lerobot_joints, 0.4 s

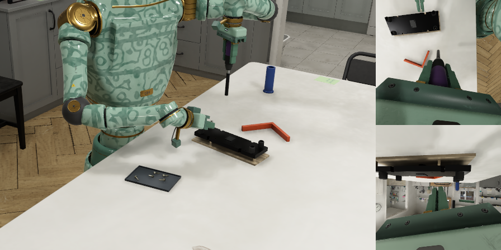R joints 44 26 -54 95 107 -58 122, 459 38 86, 0 91 -42, -97 -11 -24, 3. L joints 98 48 -70 127 151 -134 30, 383 190 276, -1 0 -100, -99 17 1, 30. Torso joints 282. Base. Camera 1615 -1150 851, -66 62 -42, 67 74 5
{"right_j1.pos": 43.6, "right_j2.pos": 26.2, "right_j3.pos": -54.0, "right_j4.pos": 94.7, "right_j5.pos": 107.4, "right_j6.pos": -57.8, "right_j7.pos": 122.4, "right_grip.pos": 3, "left_j1.pos": 97.7, "left_j2.pos": 48.3, "left_j3.pos": -69.9, "left_j4.pos": 127.2, "left_j5.pos": 150.7, "left_j6.pos": -134.3, "left_j7.pos": 30.2, "left_grip.pos": 28, "t1.pos": 282.3, "forward.pos": 0.0, "left.pos": 0.0, "turn_left.pos": 0.0}

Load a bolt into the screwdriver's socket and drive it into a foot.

{"right_j1.pos": 37.5, "right_j2.pos": 24.2, "right_j3.pos": -53.3, "right_j4.pos": 97.3, "right_j5.pos": 110.5, "right_j6.pos": -51.3, "right_j7.pos": 126.7, "right_grip.pos": 0, "left_j1.pos": 99.1, "left_j2.pos": 30.8, "left_j3.pos": -72.8, "left_j4.pos": 115.6, "left_j5.pos": 146.0, "left_j6.pos": -133.2, "left_j7.pos": 34.9, "left_grip.pos": 0, "t1.pos": 281.6, "forward.pos": 0.0, "left.pos": 0.0, "turn_left.pos": 0.0}
